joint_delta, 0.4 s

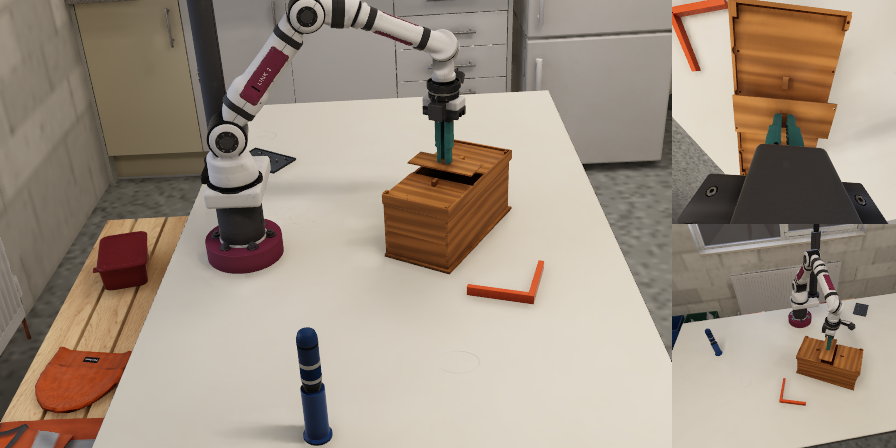R joints -7 32 84 -22 76 106, 447 52 190, 0 0 -100, -86 51 0, 7. Camera 363 -1603 975, -8 87 -49, 100 5 -8

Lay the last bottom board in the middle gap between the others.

R491515493508486519494
